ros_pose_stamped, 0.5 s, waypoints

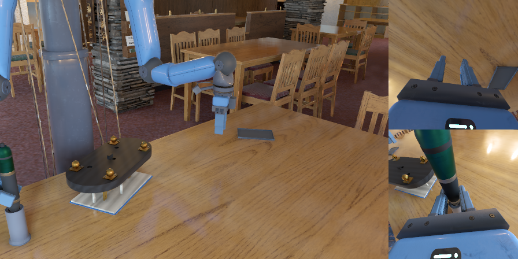R 517 -330 125, 46 77 -45, 86 -52 0, 30. L 441 340 117, 0 -1 -100, -64 77 -1, 37. Base. Camera 1291 -403 573, -74 55 -38, 58 81 3
right_pose: {position: {x: 0.5171, y: -0.3302, z: 0.1250}, orientation: {x: -0.740, y: -0.419, z: -0.458, w: 0.258}}
right_gripper: {position: 0.0296}
left_pose: {position: {x: 0.4405, y: 0.3398, z: 0.1167}, orientation: {x: 0.339, y: -0.941, z: 0.005, w: 0.000}}
left_gripper: {position: 0.0375}
base: {forward: 0.0000, left: 0.0000, turn_left: 0.000}

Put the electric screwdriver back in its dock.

right_pose: {position: {x: 0.5160, y: -0.3304, z: 0.1166}, orientation: {x: -0.740, y: -0.419, z: -0.458, w: 0.259}}
right_gripper: {position: 0.0516}
left_pose: {position: {x: 0.4403, y: 0.3401, z: 0.1167}, orientation: {x: 0.339, y: -0.941, z: 0.005, w: 0.000}}
